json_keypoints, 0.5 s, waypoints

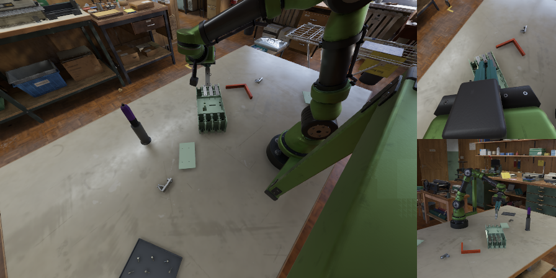R 446 43 258, 41 -69 -60, -81 -58 11, 7. Camera 31 449 536, 41 -41 -81, -71 -71 0
{"arm": {"points": [397.0, 125.6, 330.2, 456.6, 50.9, 256.4, 435.0, 35.4, 259.5]}}

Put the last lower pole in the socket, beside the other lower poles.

{"arm": {"points": [471.0, 71.5, 341.9, 509.8, 25.8, 237.4, 494.9, 12.4, 239.7]}}
